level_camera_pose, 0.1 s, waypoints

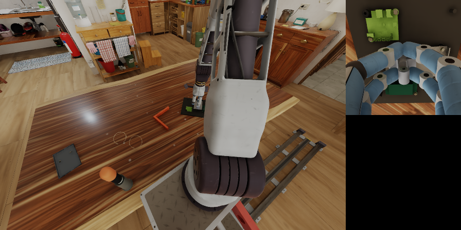R 156 543 564, 0 100 0, 19 0 98, 0, tips 18 -5 146, 18 5 146, -18 11 147, -18 -12 146. Base. Head -34 50. Camera 1356, 0 77 64, 100 0 0
R539636391500600500519500598000t500500500i500500500m500500500r500500500 B500500500 E500500

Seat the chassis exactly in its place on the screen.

Rt500510495i500485492m500481491r500516493 B500499500 E503500
